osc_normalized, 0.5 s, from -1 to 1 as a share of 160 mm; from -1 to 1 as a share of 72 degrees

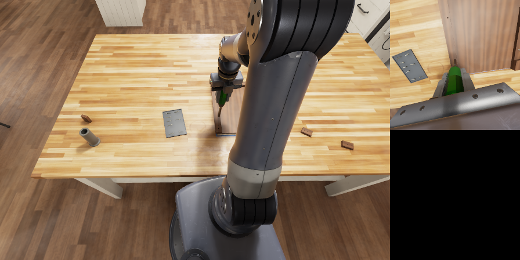R 459 -76 916, -1 1 -100, -6 -100 -1, 30. Base. Camera 7 139 1480, 50 -11 -86, -22 -98 0

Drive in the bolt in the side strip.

[-0.002, -0.007, 0.037, 0.000, 0.000, 0.000, 1.00, 0.000, 0.000, 0.000]
